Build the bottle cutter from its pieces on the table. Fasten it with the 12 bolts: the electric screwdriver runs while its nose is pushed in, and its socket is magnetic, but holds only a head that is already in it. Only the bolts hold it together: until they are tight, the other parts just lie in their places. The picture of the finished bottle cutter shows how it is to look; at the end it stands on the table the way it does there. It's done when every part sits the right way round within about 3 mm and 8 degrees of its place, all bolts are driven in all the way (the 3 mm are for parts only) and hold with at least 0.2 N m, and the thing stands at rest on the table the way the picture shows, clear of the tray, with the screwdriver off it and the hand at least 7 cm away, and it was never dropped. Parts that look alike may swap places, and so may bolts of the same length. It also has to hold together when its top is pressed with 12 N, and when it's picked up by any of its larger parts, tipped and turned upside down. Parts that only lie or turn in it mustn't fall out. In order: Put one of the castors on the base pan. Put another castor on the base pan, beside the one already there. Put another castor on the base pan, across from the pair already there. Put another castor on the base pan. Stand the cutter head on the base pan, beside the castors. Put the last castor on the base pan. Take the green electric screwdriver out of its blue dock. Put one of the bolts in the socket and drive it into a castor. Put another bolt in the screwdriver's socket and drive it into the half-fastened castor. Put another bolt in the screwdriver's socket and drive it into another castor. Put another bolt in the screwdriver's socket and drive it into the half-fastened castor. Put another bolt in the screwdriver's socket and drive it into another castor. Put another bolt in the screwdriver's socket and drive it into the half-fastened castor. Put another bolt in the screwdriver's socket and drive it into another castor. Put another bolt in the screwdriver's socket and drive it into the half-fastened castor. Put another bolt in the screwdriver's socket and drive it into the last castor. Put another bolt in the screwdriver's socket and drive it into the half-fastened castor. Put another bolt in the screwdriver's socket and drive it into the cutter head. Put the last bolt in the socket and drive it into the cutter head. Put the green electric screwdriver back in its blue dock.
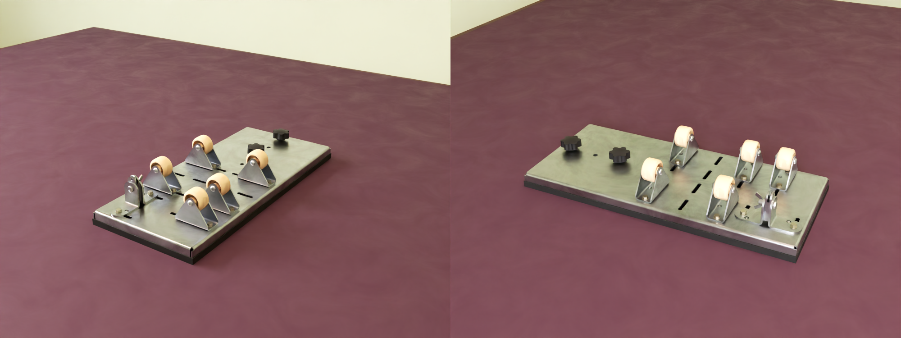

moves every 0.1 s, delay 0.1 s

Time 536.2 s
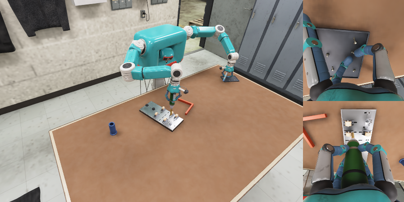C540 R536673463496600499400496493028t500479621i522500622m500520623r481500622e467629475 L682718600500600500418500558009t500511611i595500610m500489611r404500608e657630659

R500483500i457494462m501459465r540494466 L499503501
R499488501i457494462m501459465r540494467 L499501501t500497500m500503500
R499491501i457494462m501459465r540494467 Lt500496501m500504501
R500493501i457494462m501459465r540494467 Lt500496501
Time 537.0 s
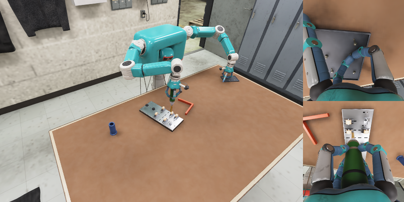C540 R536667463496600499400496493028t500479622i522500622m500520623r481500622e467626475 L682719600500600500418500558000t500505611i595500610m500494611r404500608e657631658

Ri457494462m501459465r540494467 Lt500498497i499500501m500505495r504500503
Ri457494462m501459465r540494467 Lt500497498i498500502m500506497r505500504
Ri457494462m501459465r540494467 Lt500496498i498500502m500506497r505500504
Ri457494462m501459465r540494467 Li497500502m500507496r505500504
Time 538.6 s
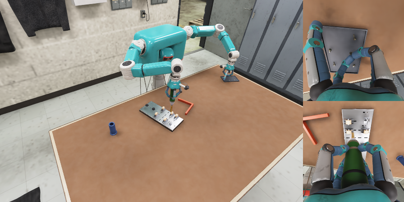C540 R536667463496600499400496493028t500479622i522500622m500520623r481500622e467626475 L682713600500600500418500558000t500505611i580500620m500495611r422500621e657628660

Ri457494462m501459465r540494466
Ri457494462m501459465r540494466
Ri457494462m501459465r540494466 L500498500
Ri457494462m501459465r540494466
Ri457494462m501459465r540494466
Ri457494462m501459465r540494466
Ri457494462m501459465r540494466
Ri457494462m501459465r540494466
Ri457494462m501459465r540494466
Ri457494462m501459465r540494466
Ri457494462m501459465r540494466
Ri457494462m501459465r540494466
R500497501500501499500i457494462m501459465r540494466 L499498501
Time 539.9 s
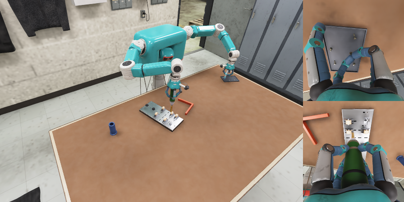C540 R536667463496600499400496493028t500479622i522500622m500520623r481500622e467626475 L682712600500600500418500558000t500505611i576500621m500495611r424500621e657627660

R504496505502504498500i457494462m501459465r540494466 L493497496498501501500
R509494510504508497500i457494462m501459465r540494466 L484495491496502503500
R515494515507513496500i457494462m501459465r540494466 L475494484494502504500
R520493519510517495500i457494462m501459465r540494466 L467493479493503505500
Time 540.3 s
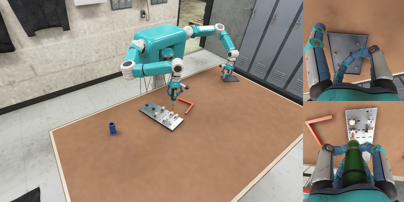C540 R539666466500600503400500502028t500479622i522500622m500520623r481500622e468626475 L678711597497600496419500559000t500505611i576500621m500495611r424500621e657627660

R524493524512520494500i457494462m501459465r540494466 L461493475492503506500
R527492526514523494500i457494462m501459465r540494466 L459492473491504506500
R528492528516524496500i457494462m501459465r540494466 L458492472490504506500
R528491527517524497500i457494462m501459465r540494466 L458492472490504506500e501502493
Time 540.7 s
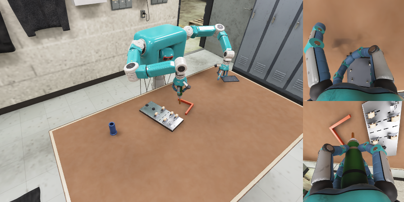C540 R550664477512597521406504534028t500479622i522500622m500520623r481500622e473629475 L661709585488598484423501563000t500505611i576500621m500495611r424500621e657627660

R528492527517523498500i457494462m501459465r540494466 L459491472490504506500
R528492528518523498500i457494463m501459465r540494467 L459491472489504506500
R528494528519522500500i457494462m501459465r540494466 L458493473490504507500
R529491527520521501500i457494462m501459465r540494466 L459491472490503506500
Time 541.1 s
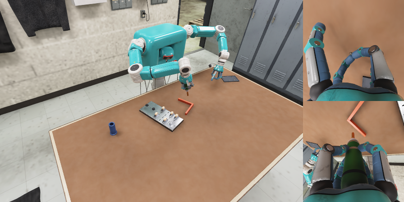C540 R563662489525589539423493563028t500479622i522500622m500520623r481500622e479632476 L643706572478593471426504567000t500505611i576500621m500495611r424500621e657630656

R529491527521520502500i457494462m501459465r540494466e516515503 L459491471489503505500
R528492527520519502500i457494463m501459465r540494466 L458491472489504505500e502511483
R525493524518517503500i457494463m501459465r540494466 L460491473490504505500
R521492521517514503500i457494463m501459465r540494466 L462491474490503505500
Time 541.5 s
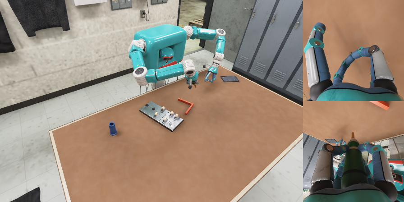C540 R576659501536575555445470578028t500479622i522500622m500520623r481500622e486638477 L625702559469586458429509570000t500505611i575500621m500495611r424500621e658635650

R515495517514510503500i457494462m501459465r540494466 L466493479491502505500
R511496512510507502500i457494462m501459465r540494466 L473494484493502503500
R507496507506504501500i457494463m501459465r540494466 L481496489495502502500
R504496505504503501500i457494463m501459465r540494466 L487497493
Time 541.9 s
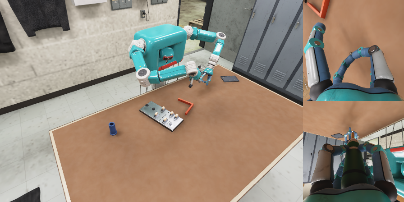C540 R583658507541566563457453577028t500479622i522500622m500520623r481500622e491641479 L612700550463578450431513572000t500505611i575500621m500495611r424500621e658640643

R503497504502502501500i457494463m501459465r540494466 L493498497498500501500
R502498503502501500500i457494463m501459465r540494466 L495497498
R500497502i457494463m501459465r540494466 L498498499499500500500
Ri457494463m501459465r540494466
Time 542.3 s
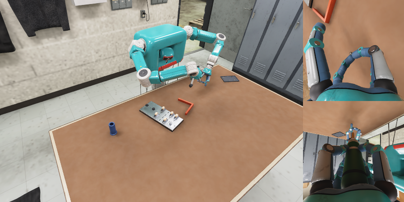C540 R584658508542564564460450576028t500479622i522500622m500520623r481500622e492642479 L609699548462577448431514571000t500505611i575500621m500495611r424500621e657642641

Ri457494463m501459465r540494466
Ri457494463m501459465r540494466
Ri457494463m501459465r540494466
Ri457494463m501459465r540494466
Ri457494463m501459465r540494466
Ri457494463m501459465r540494466
Ri457494463m501459465r540494466
Ri457494463m501459465r540494466
Ri457494463m501459465r540494466
Ri457494463m501459465r540494466
Ri457494463m501459465r540494466
Ri457494463m501459465r540494466
Ri457494463m501460465r540494466
Ri457494463m501460465r540494466
Ri457494463m501459465r540494466
Ri457494463m501459465r540494466
Ri457494463m501459465r540494466
R499498501499499499500i457494463m501460465r540494466 L498496499
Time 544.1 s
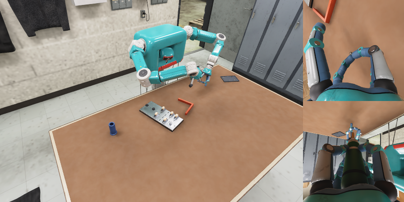C540 R584658508542564564460450576028t500479622i522500622m500520623r481500622e492642479 L609700548462576448431514571000t500505611i575500621m500495611r424500621e657642641

R499498501498497497500i457494463m501460465r540494466 L496493494
R499498500496495495500i457494463m501460465r540494466 L494489489
R499498500495493493500i457494463m501459465r540494466 L493486485
R499497501494492491500i457494463m501459465r540494466 L492484484
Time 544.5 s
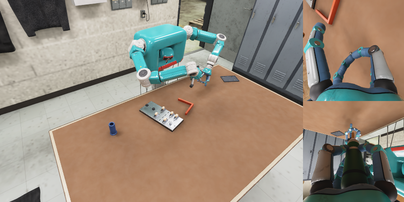C540 R584658508542564564453455576028t500479622i522500622m500520623r481500622e492643479 L607697545462576448431514571000t500505611i575500621m500495611r424500621e657642638

R499497501493491490500i457494463m501459465r540494466 L491483484
R499497501493490490500i457494463m501459465r540494466 L491484484
R499498501494491491500i457494463m501459465r540494466 L492485484
R499498501495492493500i457494463m501459465r540494466 L493487487
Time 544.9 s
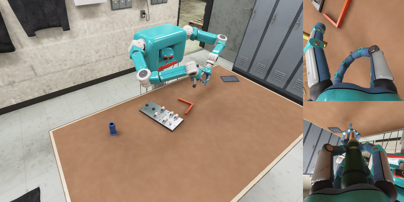C540 R584658508543564564437470572028t500479622i522500622m500520623r481500622e492643480 L604691537462577448431514571000t500505611i575500621m500495611r424500621e657641630

R499498501496494494500i457494463m501459465r540494466 L495490491
R499498501497496496500i457494463m501459465r540494466 L496493493
R499498501498498497500i457494463m501459465r540494466 L497495495
R499498501499499498500i457494463m501459465r540494466 L498495497
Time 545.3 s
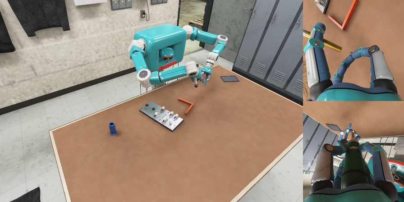C540 R584658508542565564430479568028t500479622i522500622m500520623r481500622e492644480 L602687533462577448432514571000t500505611i575500621m500495611r424500621e656640625

R499498501499499499500i457494463m501459465r540494466
Ri457494463m501459465r540494466 L499497500
Ri457494463m501459465r540494466
Ri457494463m501459465r540494466
Ri457494463m501459465r540494466
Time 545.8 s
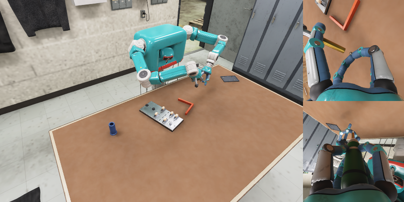C540 R584658508542565563429481567028t500479622i522500622m500520623r481500622e492644480 L602686532462576448431514571000t500505611i575500621m500495611r424500621e656640624

Ri457494463m501459465r540494466
Ri457494463m501459465r540494466
Ri457494463m501459465r540494466
Ri457494463m501459465r540494466
Ri457494463m501459465r540494466
Ri457494463m501459465r540494466
Ri457494463m501459465r540494466 Lm500510492
Ri457494463m501459465r540494466
Ri457494463m501459465r540494466
Ri457494463m501459465r540494466
Ri457494463m501459465r540494466
Ri457494463m501459465r540494466
Ri457494463m501459465r540494466
Ri457494463m501459465r540494466
Ri457494463m501459465r540494466
Ri457494463m501459465r540494466
Ri457494463m501459465r540494466
Ri457494463m501459465r540494466
Ri457494463m501459465r540494466
Ri457494463m501459465r540494466
Ri457494463m501459465r540494466
Ri457494463m501459465r540494466
Ri457494463m501459465r540494466
Ri457494463m501459465r540494466
Ri457494463m501459465r540494466
Ri457494463m501459465r540494466 L499498500
Ri457494463m501459465r540494466 L498495499
Ri457494463m501459465r540494466 L497493498
Ri457494463m501459465r540494466 L497493499e500494496
Ri457494463m501459465r540494466 L497495500
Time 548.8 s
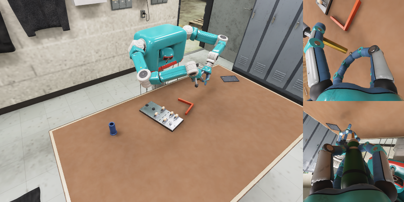C540 R584658508542565563429481567028t500479622i522500622m500520623r481500622e492644480 L601685532462577448431514571000t500505611i575500621m500495611r424500621e656639623

Ri457494463m501459465r540494466 L498496500
Ri457494463m501459465r540494466 L498497500
Ri457494463m501459465r540494466 L499497499
Ri457494463m501459465r540494466
